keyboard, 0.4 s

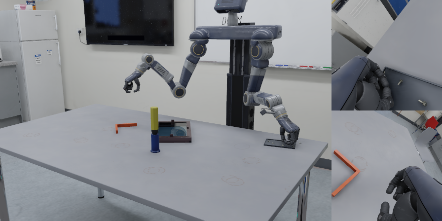R -220 414 2109, 1 100 0, -95 1 -32, 8, tips 17 30 107, 18 63 108, 7 43 74, -10 40 66, -21 39 60. L 602 600 1621, 3 100 -6, -47 7 88, 0, tips 17 -38 106, 19 -53 107, 7 -43 69, -10 -41 61, -22 -40 55. Base. Camera 602, -1 24 97, 100 2 0

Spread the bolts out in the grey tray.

L> a1 w6 e3
